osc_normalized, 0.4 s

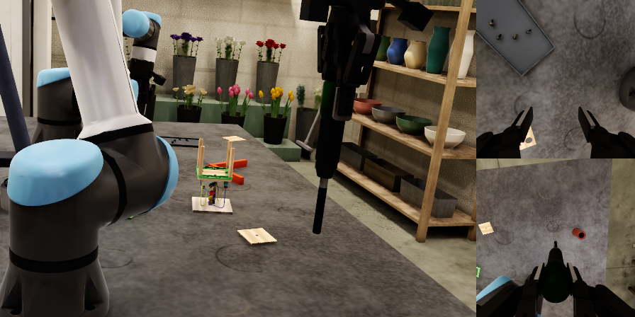R 375 -572 348, 1 0 -100, -9 -100 -1, 34. L 284 607 95, -13 -18 -97, -74 -63 22, 68. Camera 67 -1169 439, 30 92 -26, 95 -28 10

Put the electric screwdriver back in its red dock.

[-0.020, -0.513, -0.168, 0.012, -0.005, -0.295, 0.43, -0.114, 0.525, -0.097, 0.307, -0.010, 0.201, -0.60]
